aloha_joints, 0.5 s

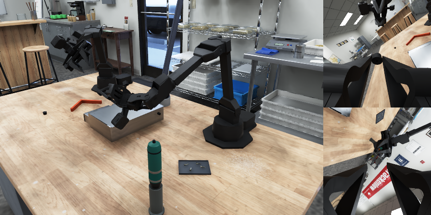R joints 40 21 69 57 42 -15, 456 13 317, 21 91 -36, -57 41 71, 37. L joints 15 12 108 104 63 14, 482 175 251, 26 -97 -4, -71 -17 -68, 19. Camera 943 953 587, -64 -65 -41, -71 71 -2
[0.260, 0.217, 1.878, 1.819, 1.106, 0.248, 0.28, 0.699, 0.361, 1.203, 1.001, 0.733, -0.255, 0.56]

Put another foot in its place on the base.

[0.469, 0.345, 1.750, 2.141, 1.180, 0.264, 0.24, 0.699, 0.361, 1.203, 1.001, 0.733, -0.255, 0.56]
